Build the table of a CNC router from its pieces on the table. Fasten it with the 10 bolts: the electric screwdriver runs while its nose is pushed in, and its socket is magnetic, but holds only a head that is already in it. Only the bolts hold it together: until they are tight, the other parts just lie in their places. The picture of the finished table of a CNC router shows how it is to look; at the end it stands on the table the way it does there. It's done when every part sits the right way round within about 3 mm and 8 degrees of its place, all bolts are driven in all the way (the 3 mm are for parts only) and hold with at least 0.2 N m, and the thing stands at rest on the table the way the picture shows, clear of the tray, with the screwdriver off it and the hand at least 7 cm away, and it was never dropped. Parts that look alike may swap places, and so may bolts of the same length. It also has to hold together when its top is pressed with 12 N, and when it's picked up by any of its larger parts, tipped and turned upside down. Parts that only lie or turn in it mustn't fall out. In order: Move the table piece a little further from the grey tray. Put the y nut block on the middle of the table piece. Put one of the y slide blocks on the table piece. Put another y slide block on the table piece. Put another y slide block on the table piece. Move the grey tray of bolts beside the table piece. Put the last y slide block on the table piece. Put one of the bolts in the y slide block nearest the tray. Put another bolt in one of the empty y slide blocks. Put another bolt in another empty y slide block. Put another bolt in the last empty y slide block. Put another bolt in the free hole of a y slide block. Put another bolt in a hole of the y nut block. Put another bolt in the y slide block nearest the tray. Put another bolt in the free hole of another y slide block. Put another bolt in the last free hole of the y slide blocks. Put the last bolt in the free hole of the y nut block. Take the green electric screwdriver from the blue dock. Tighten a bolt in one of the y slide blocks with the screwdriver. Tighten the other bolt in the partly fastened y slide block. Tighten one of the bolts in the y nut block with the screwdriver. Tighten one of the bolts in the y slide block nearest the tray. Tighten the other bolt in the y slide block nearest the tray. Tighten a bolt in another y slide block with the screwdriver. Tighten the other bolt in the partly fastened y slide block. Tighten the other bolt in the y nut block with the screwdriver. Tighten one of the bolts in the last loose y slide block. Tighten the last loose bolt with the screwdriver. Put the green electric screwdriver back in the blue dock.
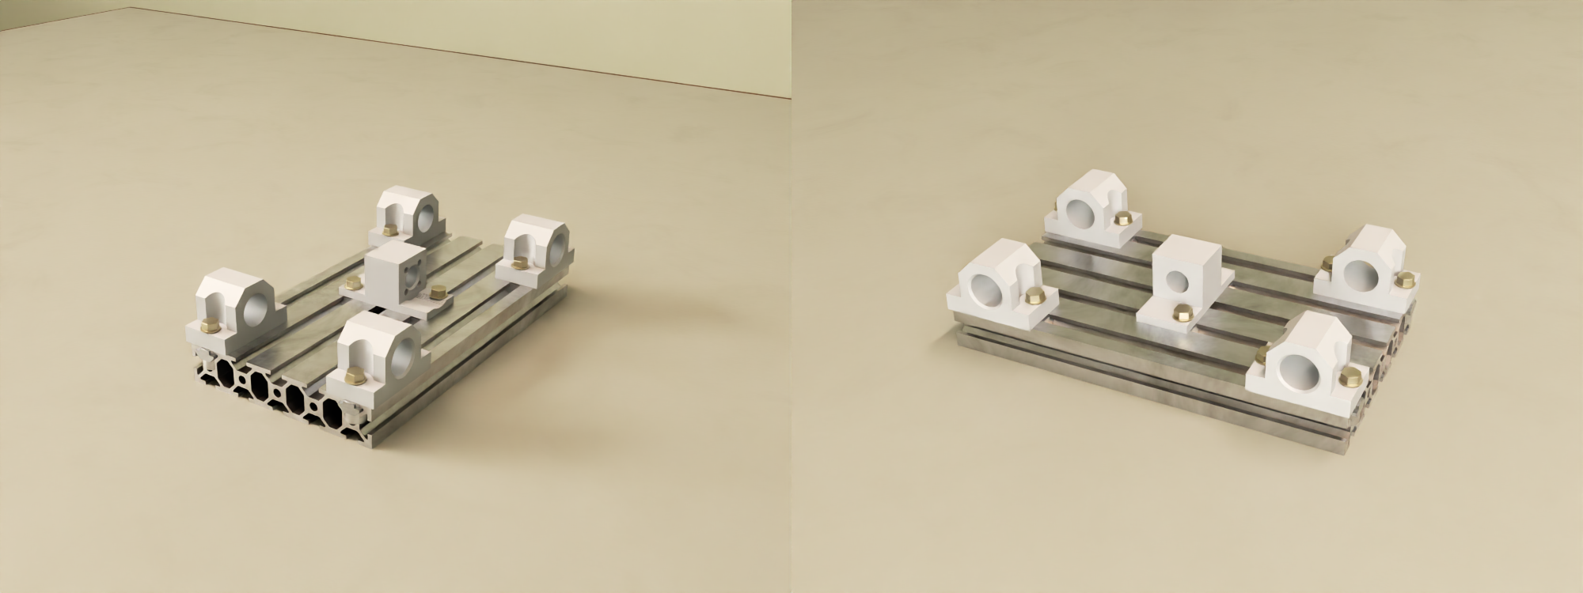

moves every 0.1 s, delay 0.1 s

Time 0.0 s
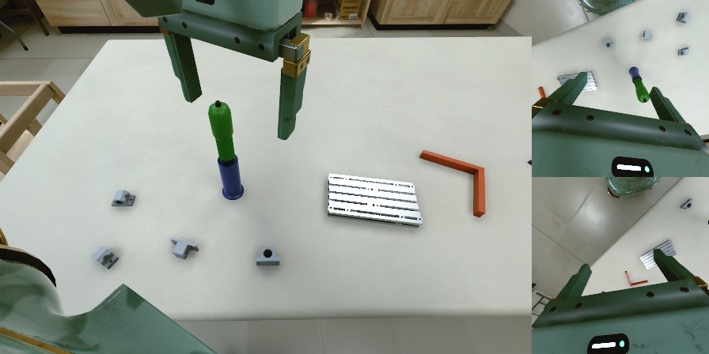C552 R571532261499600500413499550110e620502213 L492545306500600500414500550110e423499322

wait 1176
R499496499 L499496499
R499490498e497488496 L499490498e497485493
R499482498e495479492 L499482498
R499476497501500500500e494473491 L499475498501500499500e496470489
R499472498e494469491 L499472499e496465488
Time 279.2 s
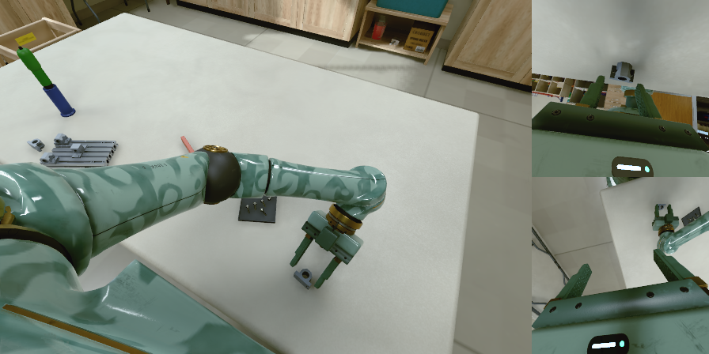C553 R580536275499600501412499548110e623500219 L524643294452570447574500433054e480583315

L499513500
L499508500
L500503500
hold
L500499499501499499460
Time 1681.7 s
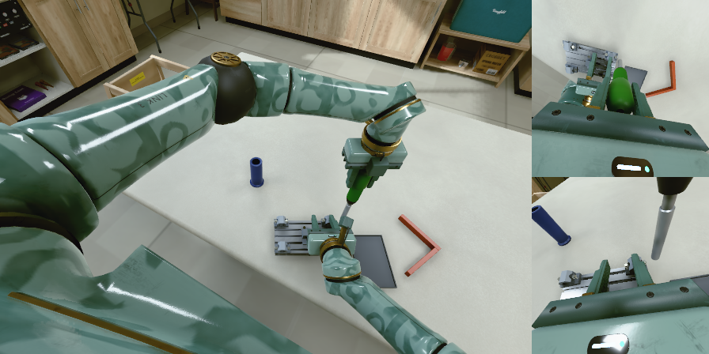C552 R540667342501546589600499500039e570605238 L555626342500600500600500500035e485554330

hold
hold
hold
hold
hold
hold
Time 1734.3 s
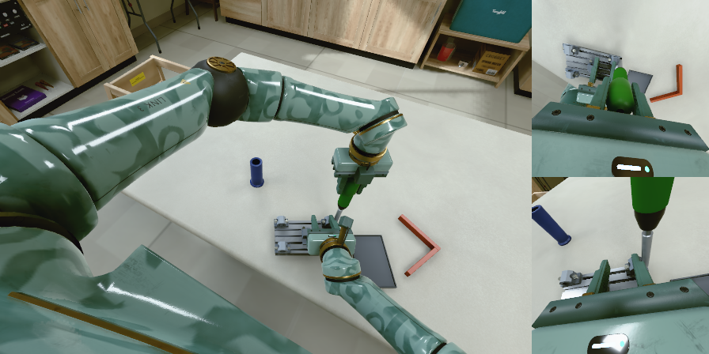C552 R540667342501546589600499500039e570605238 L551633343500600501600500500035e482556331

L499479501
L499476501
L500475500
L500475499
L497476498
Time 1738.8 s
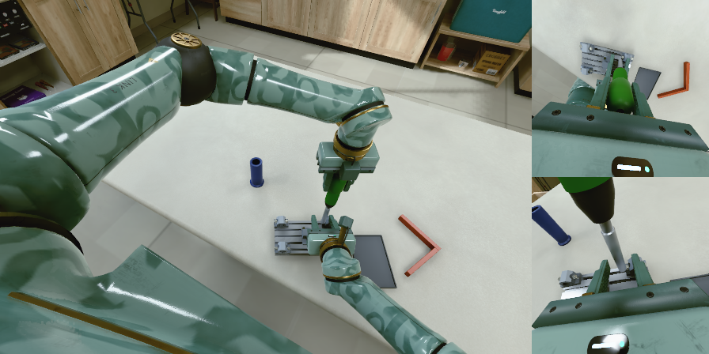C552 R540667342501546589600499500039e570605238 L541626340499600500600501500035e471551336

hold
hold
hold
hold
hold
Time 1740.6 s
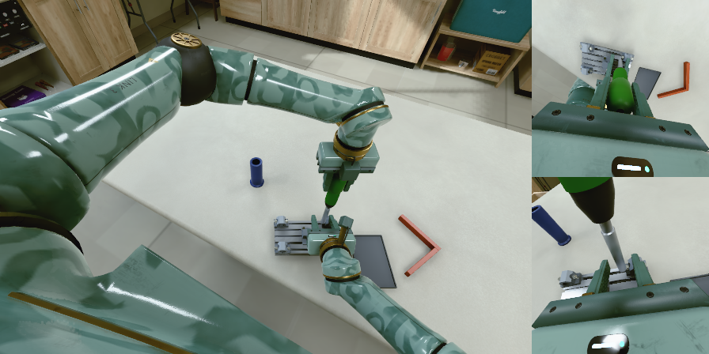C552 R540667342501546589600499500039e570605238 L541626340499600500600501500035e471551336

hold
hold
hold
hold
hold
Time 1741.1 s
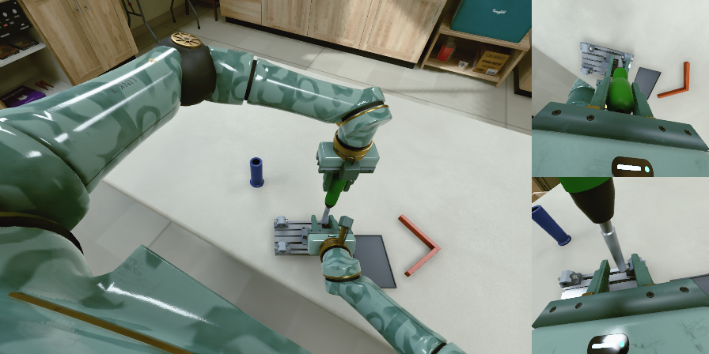C552 R540667342501546589600499500039e570605238 L541626340499600500600501500035e471551336

hold
hold
hold
hold
hold
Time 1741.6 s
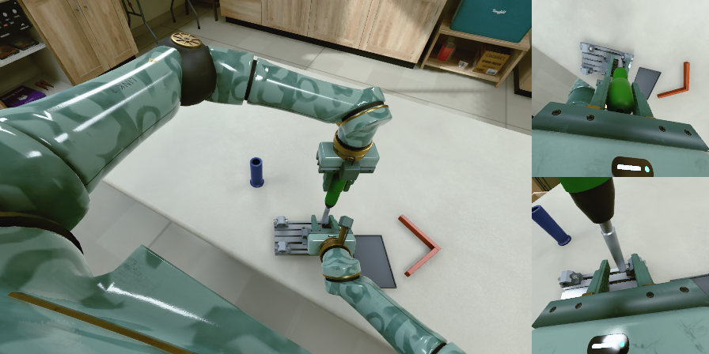C552 R540667342501546589600499500039e570605238 L541626340499600500600501500035e471551336

hold
hold
hold
hold
hold
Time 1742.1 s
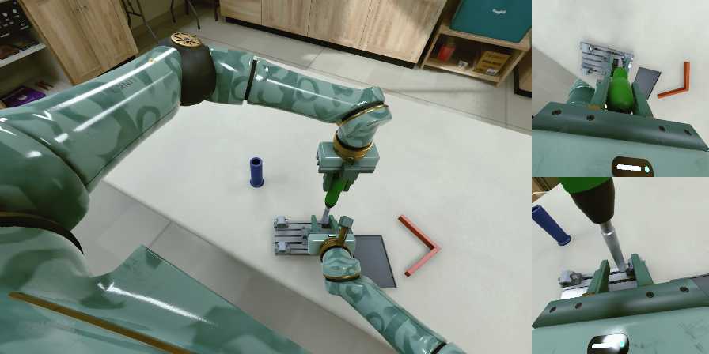C552 R540667342501546589600499500039e570605238 L541626340499600500600501500035e471551336

hold
hold
hold
hold
hold
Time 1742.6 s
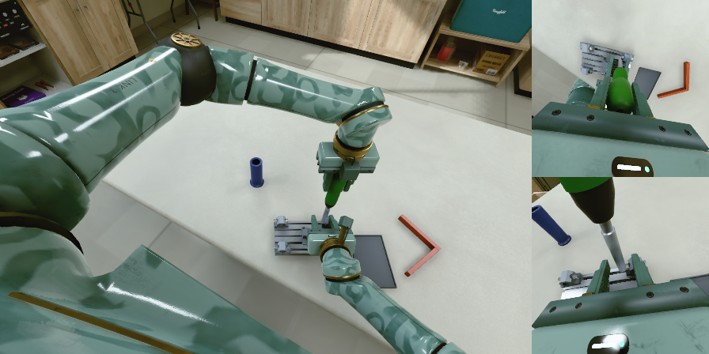C552 R540667342501546589600499500039e570605238 L541626340499600500600501500035e471551336

hold
hold
hold
hold
hold
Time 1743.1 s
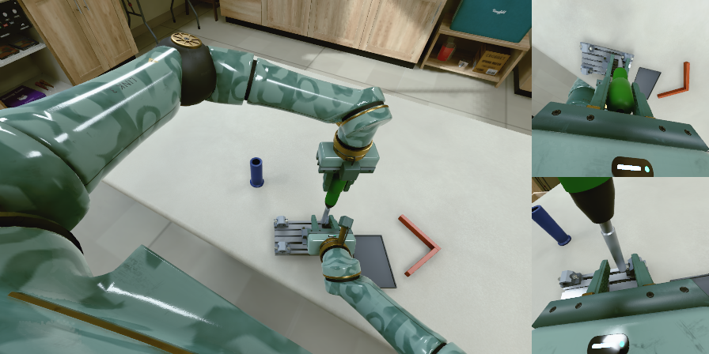C552 R540667342501546589600499500039e570605238 L541626340499600500600501500035e471551336

hold
hold
hold
hold
hold
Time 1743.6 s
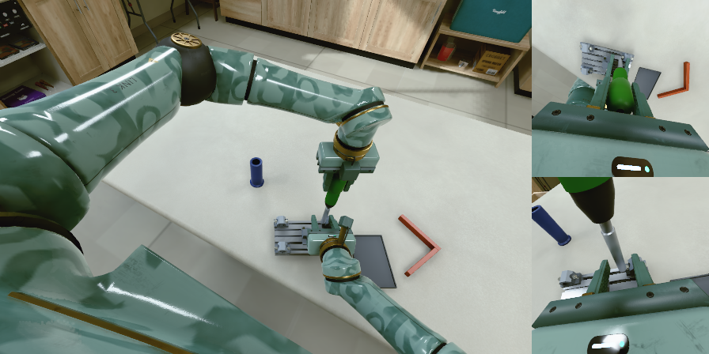C552 R540667342501546589600499500039e570605238 L541626340499600500600501500035e471551336

hold
hold
hold
hold
hold
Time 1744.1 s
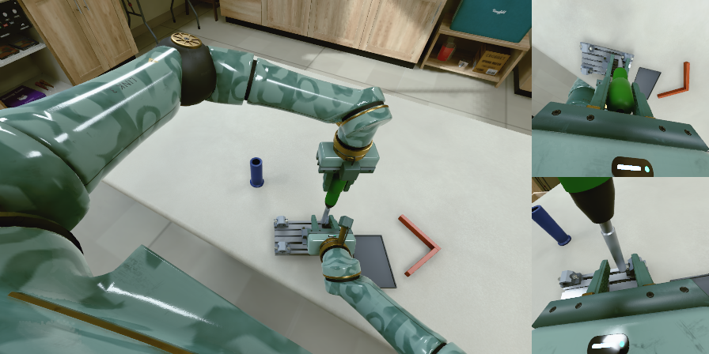C552 R540667342501546589600499500039e570605238 L541626340499600500600501500035e471551336

hold
hold
hold
hold
hold
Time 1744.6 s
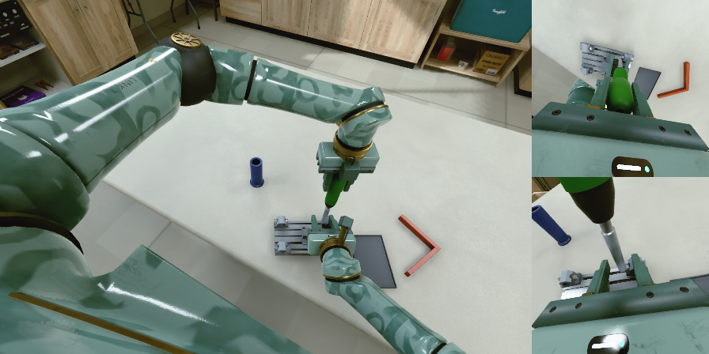C552 R540667342501546589600499500039e570605238 L541626340499600500600501500035e471551336

hold
hold
hold
hold
hold
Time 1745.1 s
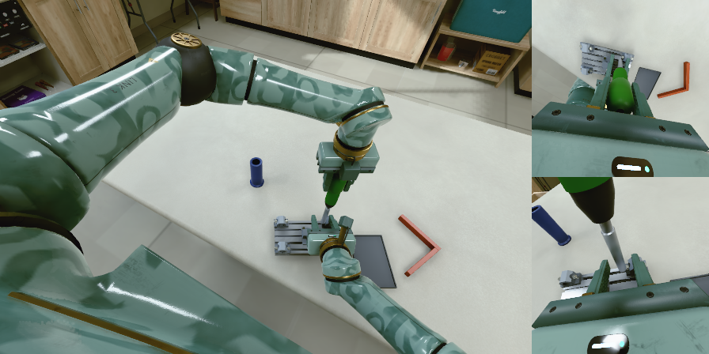C552 R540667342501546589600499500039e570605238 L541626340499600500600501500035e471551336

hold
hold
hold
hold
hold
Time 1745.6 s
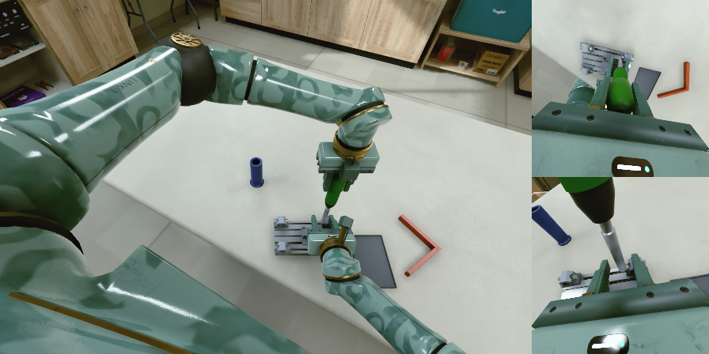C552 R540667342501546589600499500039e570605238 L541626340499600500600501500035e471551336

hold
hold
hold
hold
hold
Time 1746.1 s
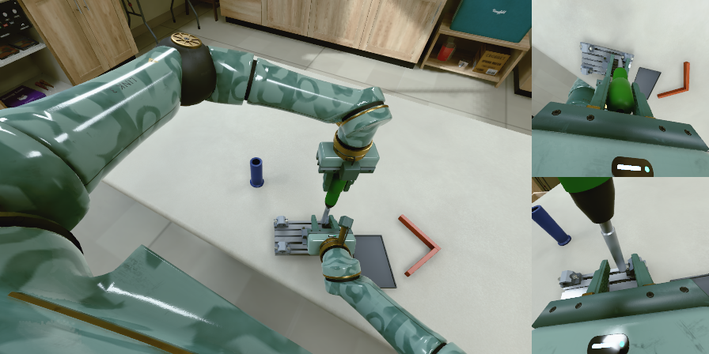C552 R540667342501546589600499500039e570605238 L541626340499600500600501500035e471551336

hold
hold
hold
hold
hold
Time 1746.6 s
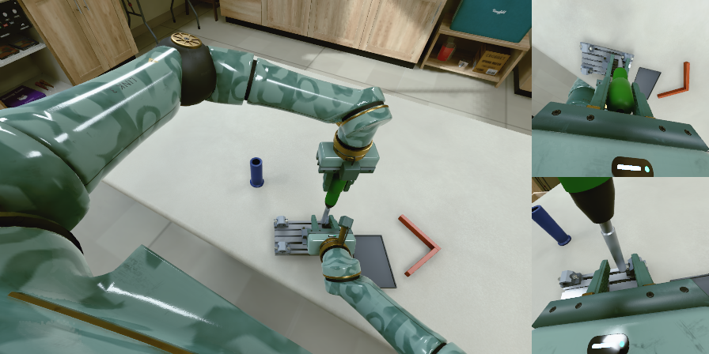C552 R540667342501546589600499500039e570605238 L541626340499600500600501500035e471551336

hold
hold
hold
hold
hold
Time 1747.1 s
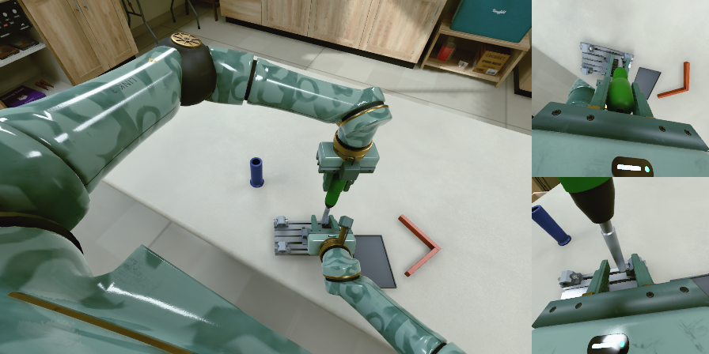C552 R540667342501546589600499500039e570605238 L541626340499600500600501500035e471551336

hold
hold
hold
hold
hold
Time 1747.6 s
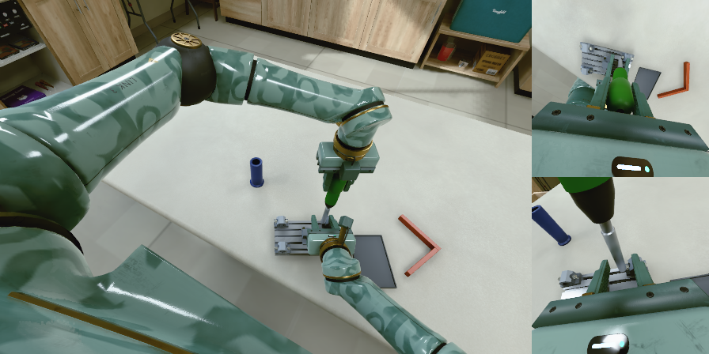C552 R540667342501546589600499500039e570605238 L541626340499600500600501500035e471551336

hold
hold
hold
hold
hold
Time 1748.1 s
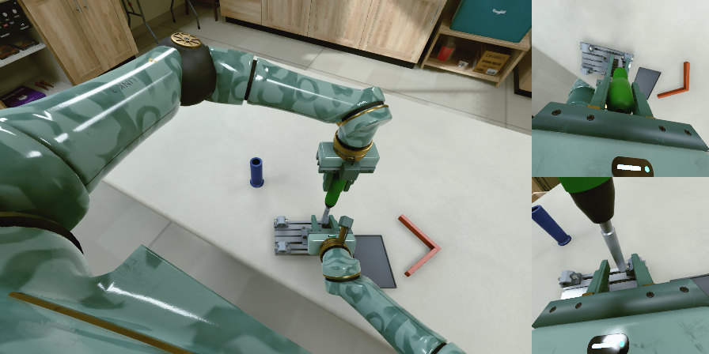C552 R540667342501546589600499500039e570605238 L541626340499600500600501500035e471551336

hold
hold
hold
hold
hold
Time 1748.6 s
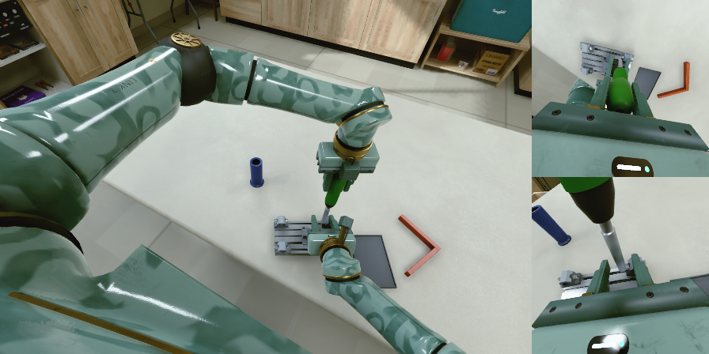C552 R540667342501546589600499500039e570605238 L541626340499600500600501500035e471551336

hold
hold
hold
hold
hold
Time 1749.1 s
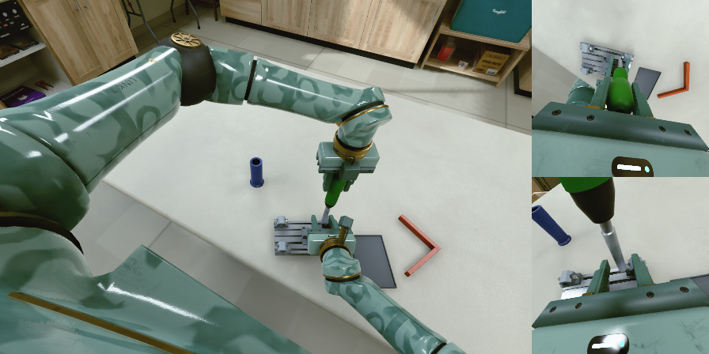C552 R540667342501546589600499500039e570605238 L541626340499600500600501500035e471551336

hold
hold
hold
hold
hold
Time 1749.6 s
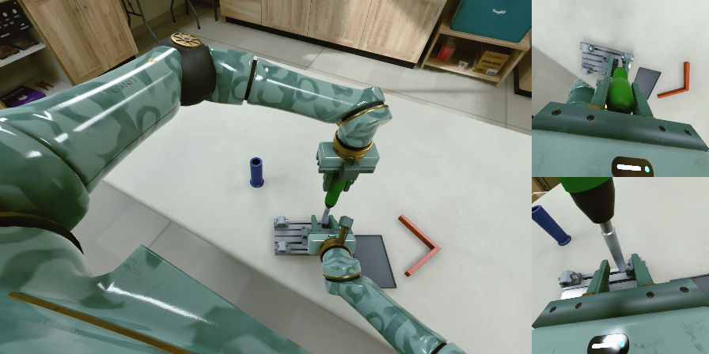C552 R540667342501546589600499500039e570605238 L541626340499600500600501500035e471551336

hold
hold
hold
hold
hold
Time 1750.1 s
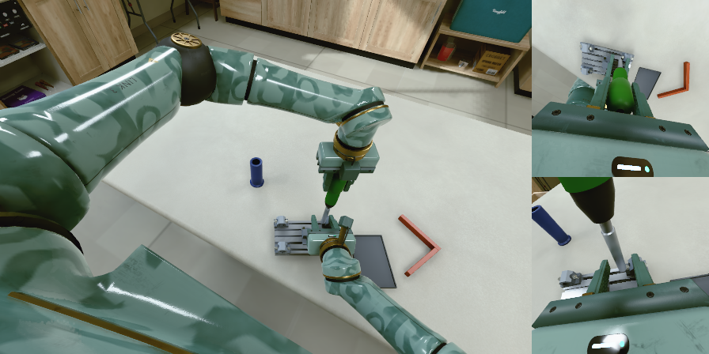C552 R540667342501546589600499500039e570605238 L541626340499600500600501500035e471551336

hold
hold
hold
hold
hold
hold
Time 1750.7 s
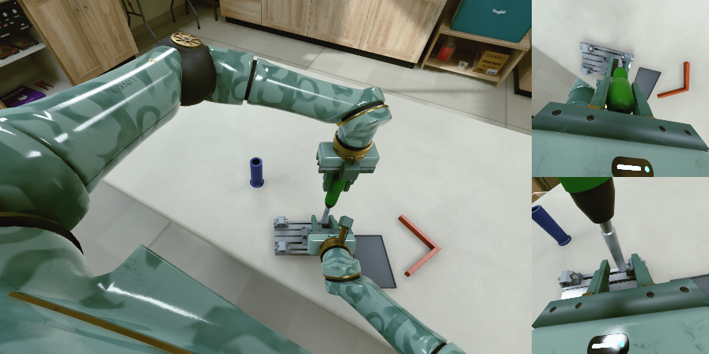C552 R540667342501546589600499500039e570605238 L541626340499600500600501500035e471551336

L501499502
L502500505
L503502506
L503504505
L502504503
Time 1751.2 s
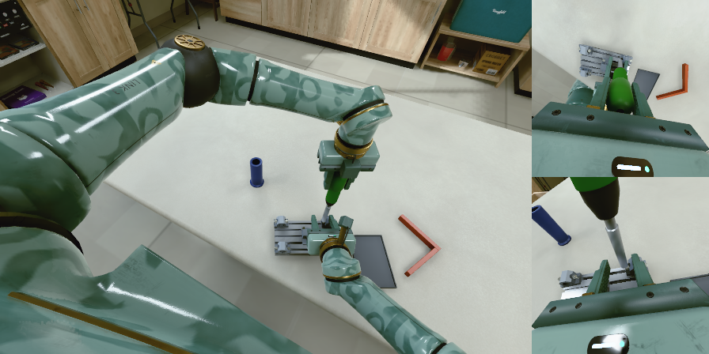C552 R540667342501546589600499500039e570605238 L542627342499600500600501500035e472551336

L501505501
L500504500
hold
hold
hold
